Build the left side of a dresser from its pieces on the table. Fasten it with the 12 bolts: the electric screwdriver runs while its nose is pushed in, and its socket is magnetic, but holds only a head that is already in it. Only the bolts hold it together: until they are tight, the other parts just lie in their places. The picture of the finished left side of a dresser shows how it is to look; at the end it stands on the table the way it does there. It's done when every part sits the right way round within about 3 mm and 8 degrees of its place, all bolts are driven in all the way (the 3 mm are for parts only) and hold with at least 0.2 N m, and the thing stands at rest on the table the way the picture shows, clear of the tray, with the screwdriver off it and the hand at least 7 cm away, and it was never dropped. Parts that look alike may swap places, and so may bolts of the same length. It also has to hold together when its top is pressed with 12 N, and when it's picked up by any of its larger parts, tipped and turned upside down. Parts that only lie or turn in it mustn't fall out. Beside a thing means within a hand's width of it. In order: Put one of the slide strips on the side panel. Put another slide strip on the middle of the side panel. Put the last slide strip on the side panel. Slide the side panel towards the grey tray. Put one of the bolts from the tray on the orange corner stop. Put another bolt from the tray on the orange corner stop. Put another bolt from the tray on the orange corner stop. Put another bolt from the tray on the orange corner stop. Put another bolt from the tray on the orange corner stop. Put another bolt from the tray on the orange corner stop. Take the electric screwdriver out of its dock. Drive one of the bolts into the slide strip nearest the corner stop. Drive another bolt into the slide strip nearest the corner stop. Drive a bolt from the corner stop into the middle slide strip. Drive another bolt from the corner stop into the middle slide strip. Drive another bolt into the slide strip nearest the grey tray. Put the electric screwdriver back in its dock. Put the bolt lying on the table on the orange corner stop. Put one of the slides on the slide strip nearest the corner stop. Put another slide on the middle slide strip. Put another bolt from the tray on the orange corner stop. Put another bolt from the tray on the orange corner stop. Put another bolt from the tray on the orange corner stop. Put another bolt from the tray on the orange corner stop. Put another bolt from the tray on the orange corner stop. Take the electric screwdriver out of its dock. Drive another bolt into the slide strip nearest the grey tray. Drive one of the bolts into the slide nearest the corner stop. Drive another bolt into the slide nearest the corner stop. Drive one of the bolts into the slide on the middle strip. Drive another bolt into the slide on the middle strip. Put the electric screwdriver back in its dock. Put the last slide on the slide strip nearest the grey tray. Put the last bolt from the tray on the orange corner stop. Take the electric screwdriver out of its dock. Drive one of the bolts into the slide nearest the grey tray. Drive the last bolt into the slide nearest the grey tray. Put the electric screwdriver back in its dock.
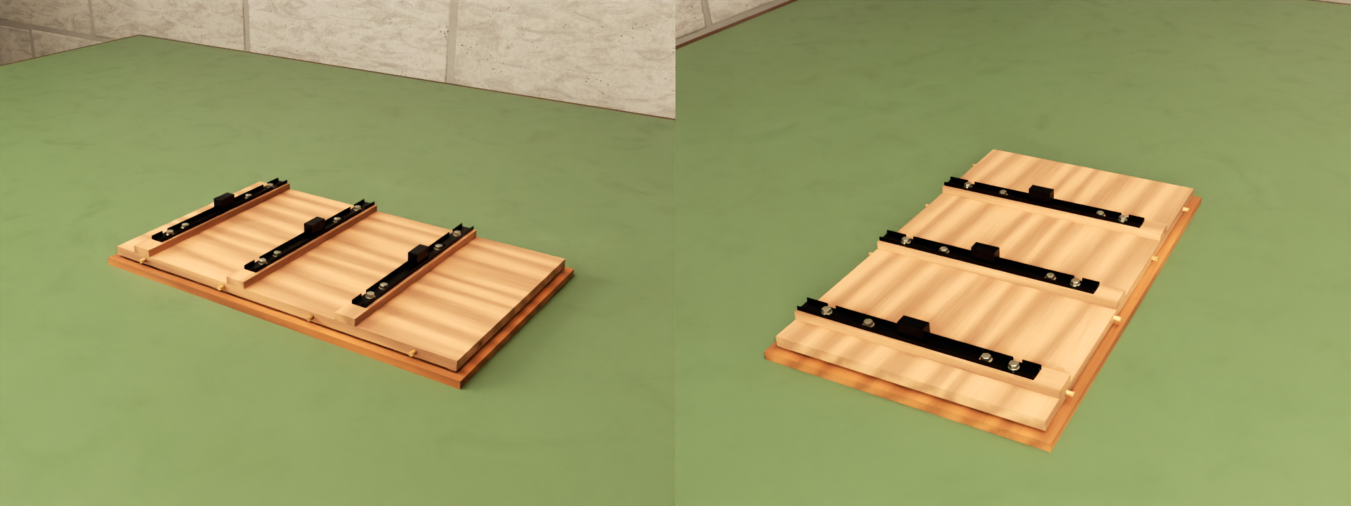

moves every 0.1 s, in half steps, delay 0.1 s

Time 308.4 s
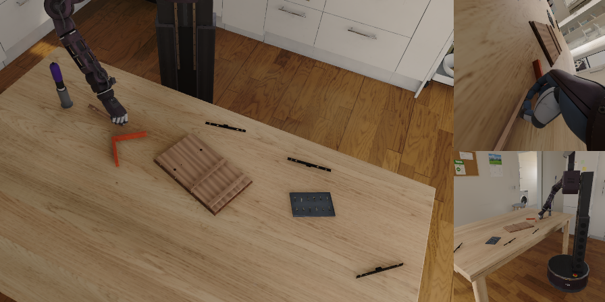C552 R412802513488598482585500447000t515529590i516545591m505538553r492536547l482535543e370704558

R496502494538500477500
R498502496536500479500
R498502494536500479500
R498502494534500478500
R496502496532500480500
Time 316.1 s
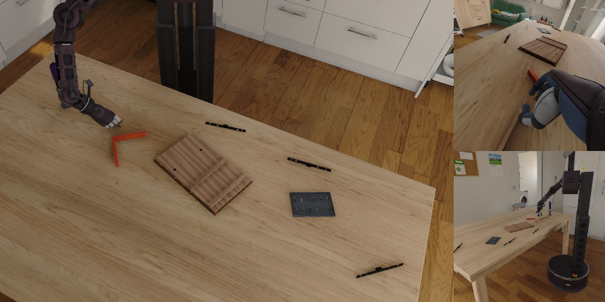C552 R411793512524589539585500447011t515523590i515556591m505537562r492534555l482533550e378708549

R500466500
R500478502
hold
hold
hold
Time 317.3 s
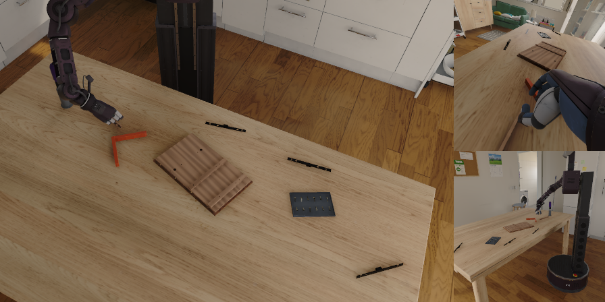C552 R415787509523589539586500450011t515523590i515556591m505537562r492534555l482533550e377703548

B516524561
B518527569
B518528573
B518528572
B517526566
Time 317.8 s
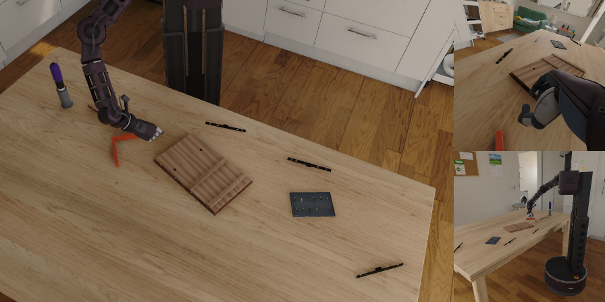C552 R454787490513589544596500471011t515523590i515556591m505537562r492534555l482533550e405703521

B515523558
B512517545
B508511530
B503505513
hold
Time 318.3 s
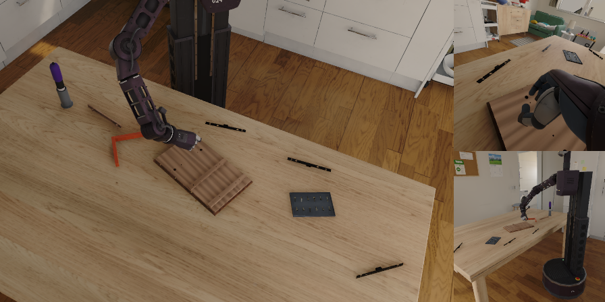C552 R484787483505589546599500488011t515523590i515556591m505537562r492534555l482533550e434703504

hold
hold
hold
hold
hold
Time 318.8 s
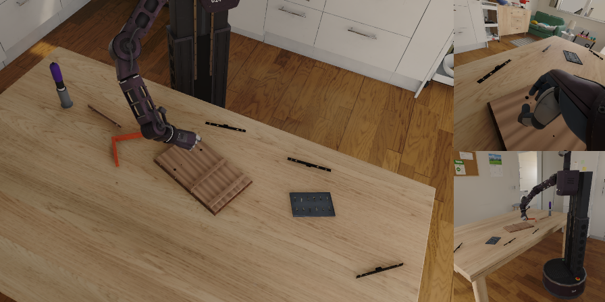C552 R483787483506589546599500487011t515523590i515556591m505537562r492534555l482533550e434703504

hold
hold
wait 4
Rt499499501i499501502
Rt500493508i498508509
Rt500482514i498521514
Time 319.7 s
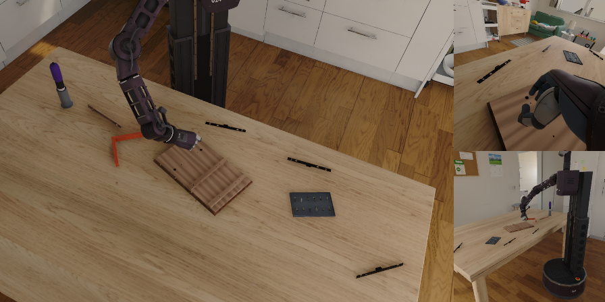C552 R483787483506589545599500487012t515522591i514557593m505537562r492534555l482533550e434703504

Rt501472512i499528510
Rt500475506i500524503
Rt498484500
Rt498492499
hold
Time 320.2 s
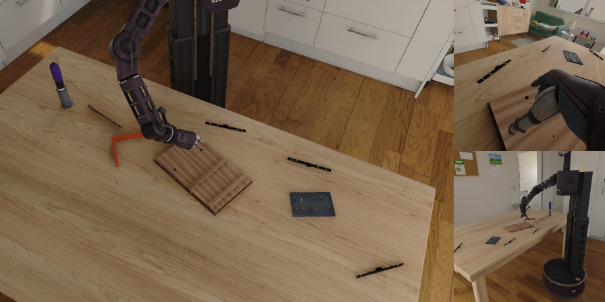C552 R483787483506589545599500487058t514492604i512589604m505537562r492534555l482533550e434703504

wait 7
R492498505498496498500t499516501i500489501
R473498514496490496500
R448498524492484493500t499514501i500487501
R427498533490478493500t500511500i500487500
R413496540489472491500t500513500i500487500
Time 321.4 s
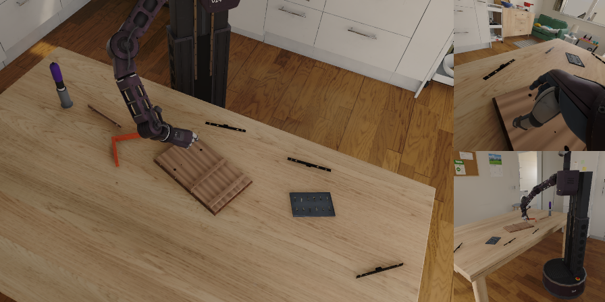C552 R478787485505590544600497493040t512504605i512578605m505537562r492534555l482533550e431702505

R406498545487468489500t500512500i500488500
R402498547485468489500t500510500i500490500
R402498547485470489500t501504499i501492499m500500499
R400496545483470491500t502517495i503480495m500500497r500500498l500500498
R400496545483470491500t503529489i504469488
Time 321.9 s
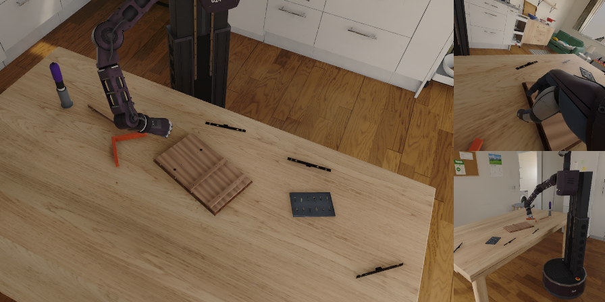C552 R456786495504594534598489518017t512519605i513560605m505537562r492534555l482533550e419698513

R400498545483470493500i504474490m500500497r500500497
R401500543482470495500t499489503i497513504m500500502r500500502l500500501
R401498541482468495500i498517506m500500503r500500502
R403496541482468495500t500486504i498516505
R405494541482466497500i499507501l500500501
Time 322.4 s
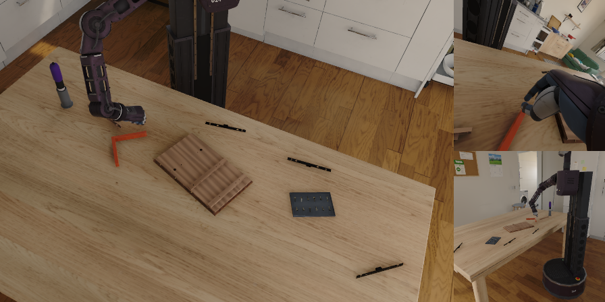C552 R431786505503598520589488544004t513527603i513551604m505537561r492533555l482533549e410693520

R404494543482466499500
R405496541484466499500
R407498541484464501500
R411500537486464501500
R421500536488466501500
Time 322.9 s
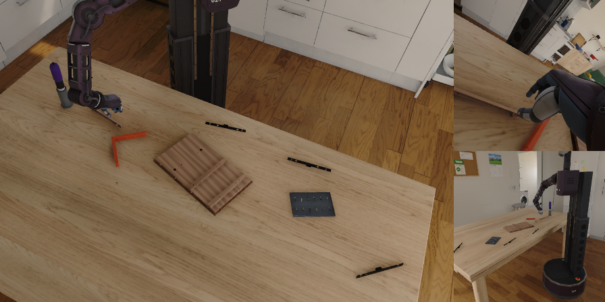C552 R407786515502600506573494569015t513520604i513558605m505537562r492534555l482533550e404688526

R438510529492474501500
R460526519494482502500
R481536509
R494536506500496502500
R500526502
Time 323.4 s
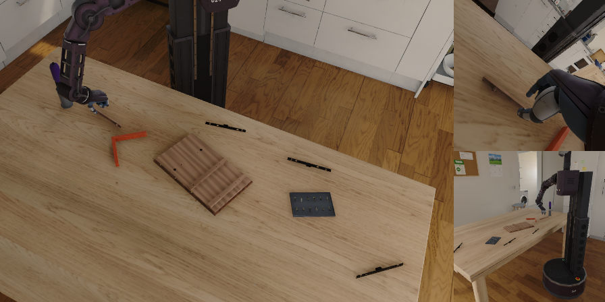C552 R393790520501600499558500582015t513520604i513558605m505537562r492534555l482533550e404691527

hold
R504502500
hold
hold
hold
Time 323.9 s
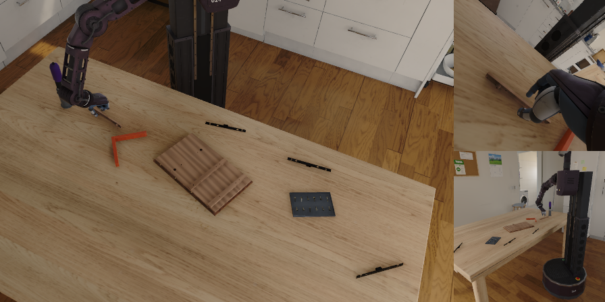C552 R393793521501600500557500582015t513520604i513558605m505537562r492534555l482533550e406695527

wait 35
R502500500
R506508504
R512518507498500500500
R511524509
R508522507
R504514502
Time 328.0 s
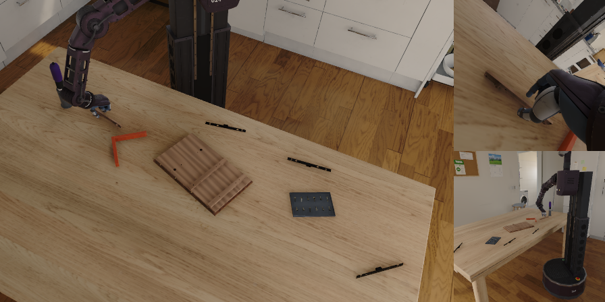C552 R394796522501600499557500582015t513520604i513558605m505537562r492534555l482533550e406697527

hold
R502500500
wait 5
R502498500
R500498496
R496498494
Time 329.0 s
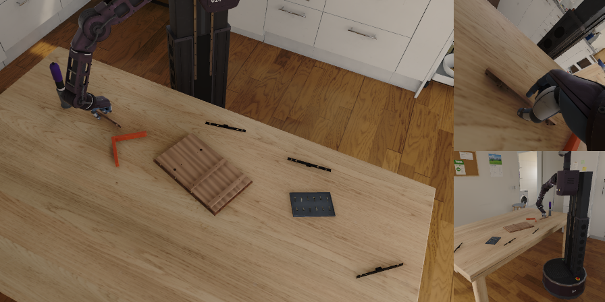C552 R394798522501600499557501582015t513520604i513558605m505537562r492534555l482533550e407699527

R497498492
R497498492
R497498492
R496498494
R496496494
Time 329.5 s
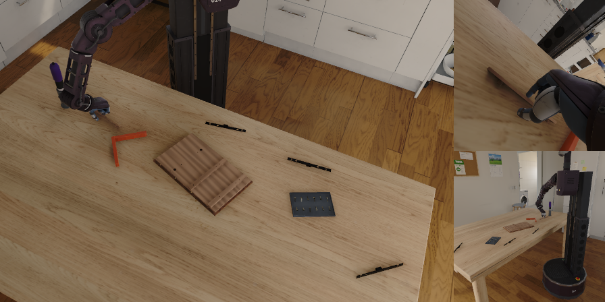C552 R393798520501600499558501582015t513520604i513558605m505537562r492534555l482533550e408701527

R496496494
R499496492
R499498492
R497498492
R497498492
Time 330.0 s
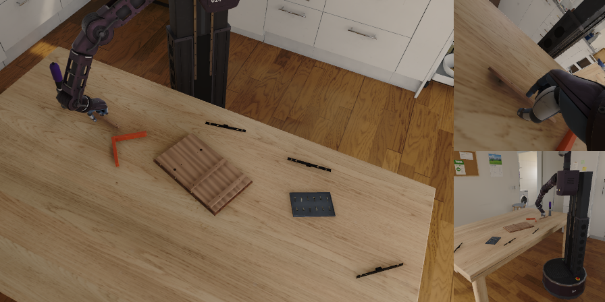C552 R392798518501600499557501582015t513520604i513558605m505537562r492534555l482533550e409702526

R496498494
R496500494
R496500494
R498500494
hold
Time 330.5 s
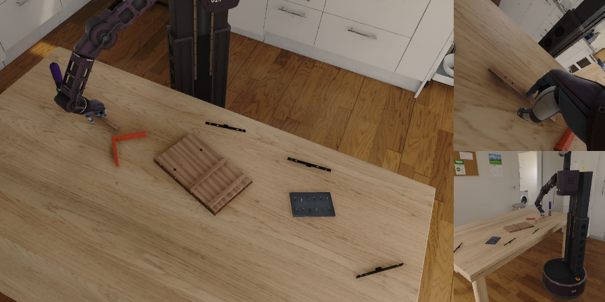C552 R390798516501600499557501582015t513520604i512558605m505537562r492534555l482533550e412706526

hold
hold
hold
hold
Ri500501501
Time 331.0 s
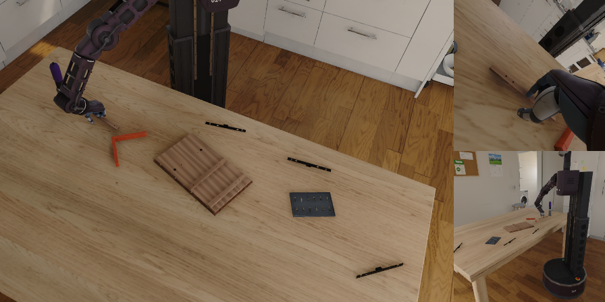C552 R390798516501600499557501582015t513520604i512558605m505537562r492534555l482533550e412707526

hold
hold
R504498502
R507490509i500501500
R513480517
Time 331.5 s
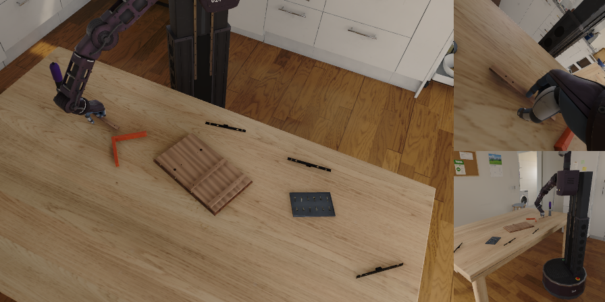C552 R390798516501600499557500582015t513520604i513558606m505537562r492534555l482533550e412706526

R518478523
R520484526
R515492517
hold
hold
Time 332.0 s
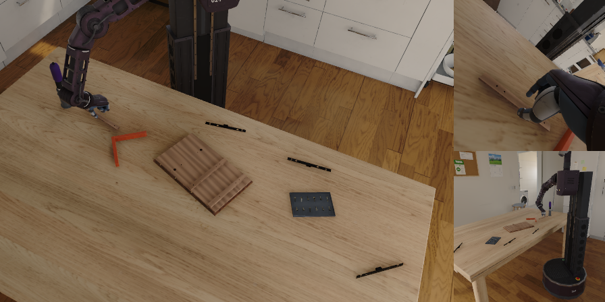C552 R393795520500600499557501582016t513520604i513559606m505537562r492534555l482533550e406696527

hold
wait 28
R504504502
R504518502
R506528502
R506528500
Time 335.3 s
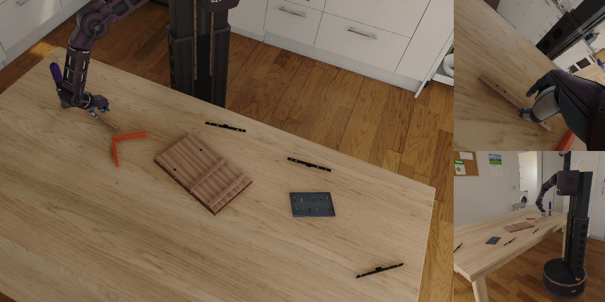C552 R393796520501600499558501582016t513520604i513559606m505537562r492534555l482533550e407698527

R504518500
hold
hold
hold
hold
hold
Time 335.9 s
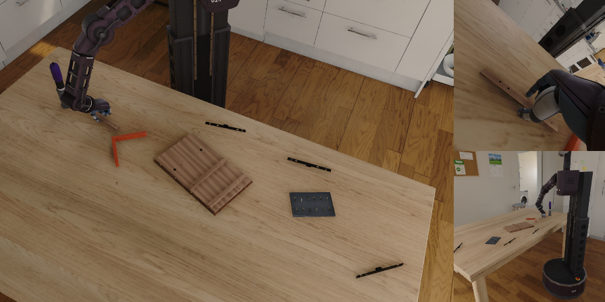C552 R394800520501600499557501582016t513520604i513559606m505537562r492534555l482533550e409703527

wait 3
Rt500505500i500493500
hold
Rt500505500i500493500
Rt500504500i501495500
Rt500504500
Rt500502500
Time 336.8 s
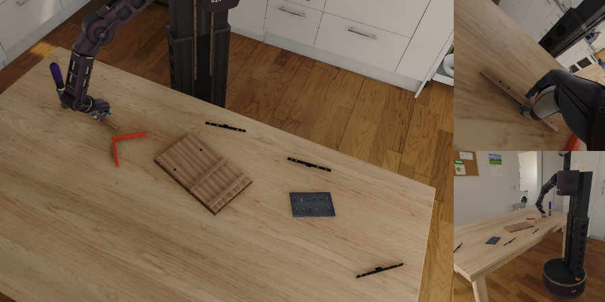C552 R394800520501600499557501582007t513525605i513552606m505537562r492534555l482533550e409703527

Rt500504499i501493498m500500499
Rt500506498i501490497m500500497r500500498l500500498
Ri501491497
Rt501509498i501491498m500500497r500500497l501500498
Rm500500497l501500498
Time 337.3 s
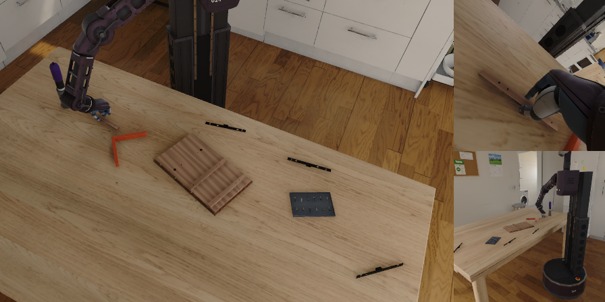C552 R394800520501600499557501582006t512525605i513550606m505537560r492534554l482533548e409703527

Rt501509498r500500498
Rt501508498m500500497r500500498l500500498
Rt501506499i501493498
Rt501505499i501495498m500500499r500501499l500501499
Rt501504499m500500501l500501500
Rt501504499i501496499m500500502r500501501l500501501
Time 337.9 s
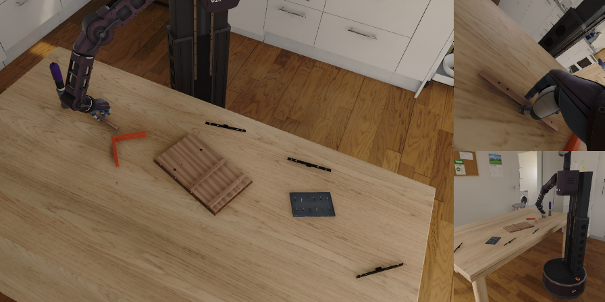C552 R394800520501600499557501582006t513525605i513550606m505537556r492533551l483533546e409703527

Rm500500503r500500502l500500502
Rt501509498i501493498m500500502r500500501l500500501
Rm500500499r500500499
Rt501507498l500500499
Ri501494498
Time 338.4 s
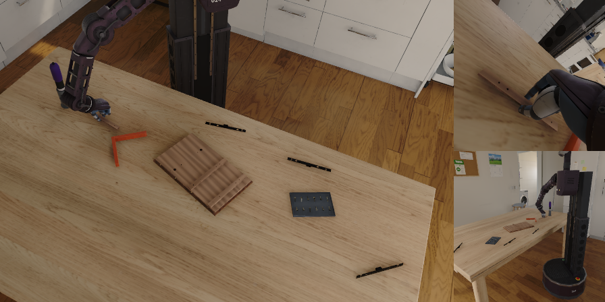C552 R394800520501600499557501582006t513525605i513550606m505537558r492534551l482534547e409703527

hold
Ri501493498
Rt501509498i501492498l500500499
Rm500500499r500501499
Rl500501499
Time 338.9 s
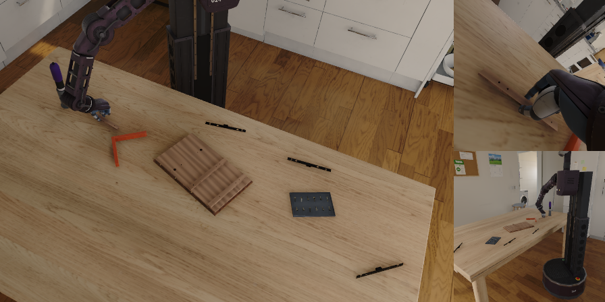C552 R394800520501600499557501582006t513525605i513550606m505537557r492534551l482534546e409703527

Rt501508498m500500498
Rt501507498m500500499
Rt501506499i501493498
Ri501494498m500500501
Rt501506499r500500501l500499501
Rt501505498i500495498m500500502
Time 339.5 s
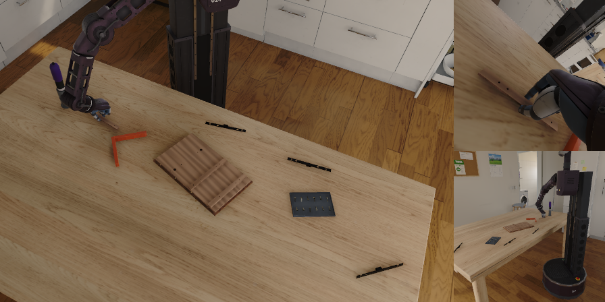C552 R394800520501600499557501582006t513525605i513550606m505537555r492535550l482535545e409703527

Rt501505499
Rt501506499r500499501l500500501
Rt501509498i501493498
Ri501492498m500500499r499500499l500500499
hold
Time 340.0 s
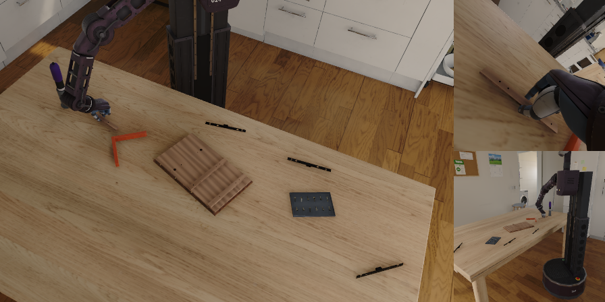C552 R394800520501600499557501582006t513525605i513550606m505537557r492534551l482534546e409703527

Rm500500498
Rt500508498r500501499l500501499
Rt500507498i501493498
Rt500506498
Ri501494498m500500501r500499501l501500501
hold
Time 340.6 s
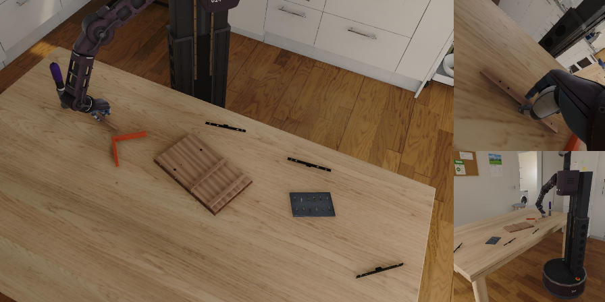C552 R394800520501600499557501582006t513525605i513550606m505537555r491536549l482535545e409703527

Rt500508498i501493498
Rt501509498i501492498
Rm500500499r500501499l500500499
Rt501508498
hold
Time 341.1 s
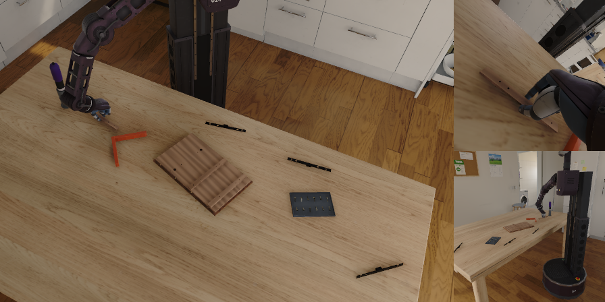C552 R394800520501600499557501582006t513526605i513550606m505537556r491535550l482534545e409703527

Rt501507498r500500499
hold
hold
Ri501493498
Rr500500501
Ri501492497
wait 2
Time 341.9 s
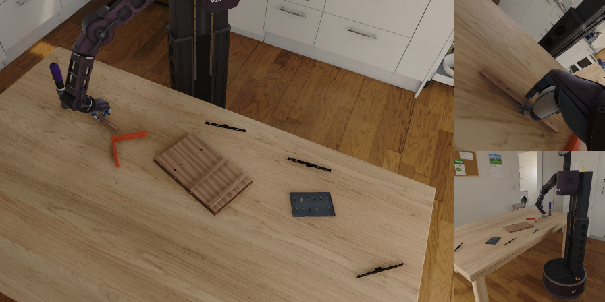C552 R394800520501600499557501582006t513525604i513550606m505537555r492535550l482534545e409703527

Rt500508498r500500499
hold
hold
hold
hold
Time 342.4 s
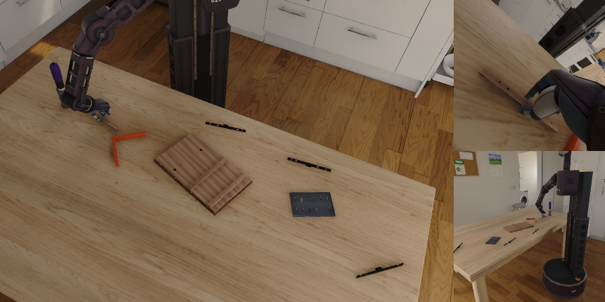C552 R394800520501600499557501582006t513525604i513550606m505537555r492535549l482534544e409703527

hold
hold
hold
Rm500500499
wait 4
R502494500
R502478500
R506458498500504500500
R523444492498512500500
R544446479496522498500t501508498
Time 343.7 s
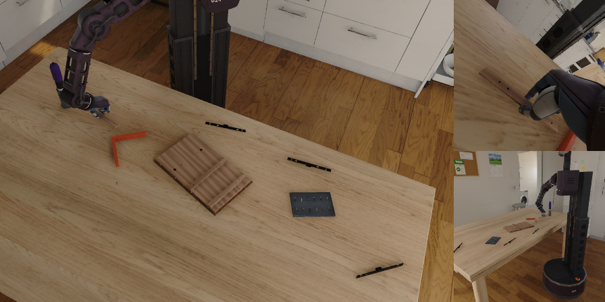C552 R394795520500600499559501581006t513525604i513550606m505537555r492535549l482534544e407698527

R569464465494534496500
R588484454492546493500
R600494449492552493500
R602494452492554493500
R602494452494556494500
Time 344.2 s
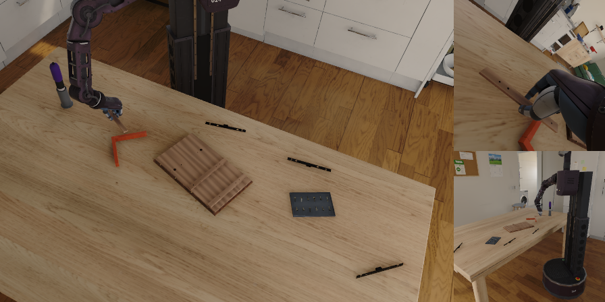C552 R413789510502600493582502557006t513525604i513550606m505537555r492535549l482534544e403688527

R600496451497556492500
R602498450501558492500
R602498448503558492500e511508485
R602496448503558492500
R602494448505558492500
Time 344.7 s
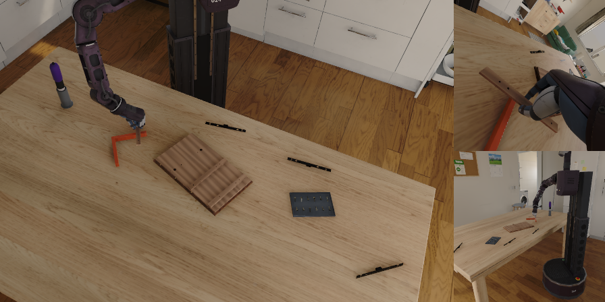C552 R437789498504600491599497513006t513525604i513550606m505537555r492535549l482534544e404687526

R602494450507560492500
R600496451509560493500
R600498451508558495500
R598500451508556497500
R596498451508554499500
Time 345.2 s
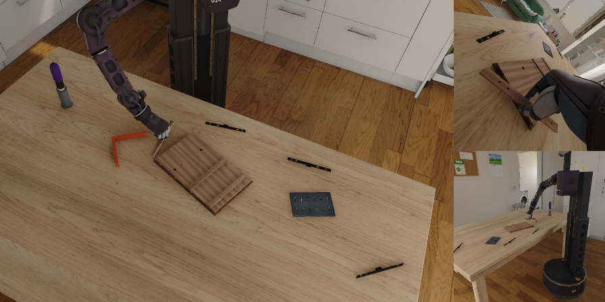C552 R459788487505600495595493469006t513525604i513550606m505537555r492535549l482534544e408691521

R594496453508550503500
R590496453506544506500
R579500458505536510500
R556516470505524510500
R536528481503514508500
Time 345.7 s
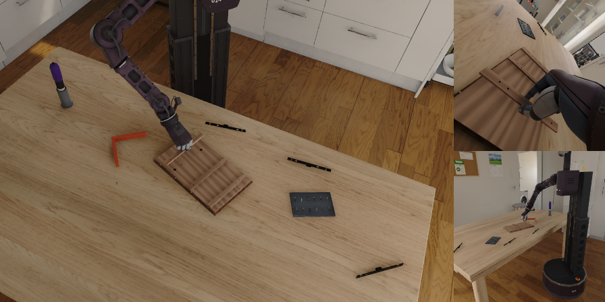C552 R482788474501600500574500432006t513525604i513550606m505537555r492535549l482534544e420696511

R515536491500506506500
R506532498
R500520500
hold
hold
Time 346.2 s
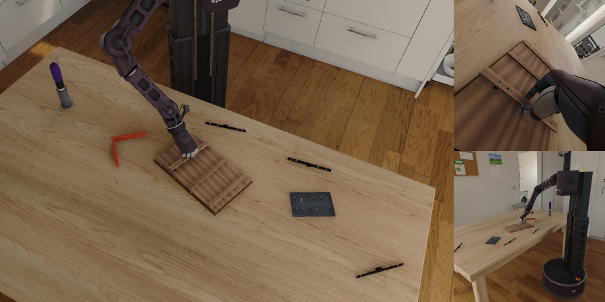C552 R484795473497600501571503429006t513525604i513550606m505537555r492535549l482534544e427702508

R502498502
hold
hold
hold
hold
hold
hold
hold
hold
hold
hold
hold
hold
hold
Rt501509498
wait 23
R502502500498496498500
R502506500498494496500
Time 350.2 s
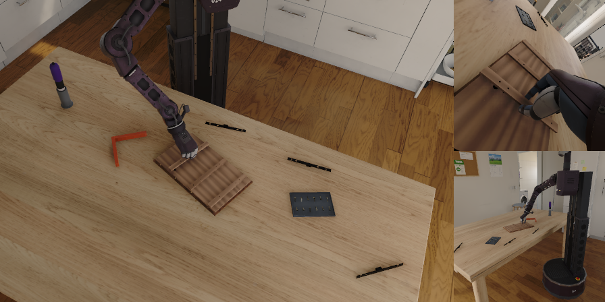C552 R484795472497600501571502430005t513526605i513550606m505537555r492535549l482534544e427702508

R500510502498494496500
R500510502498496496500i501492498
hold
Rt500508498
hold
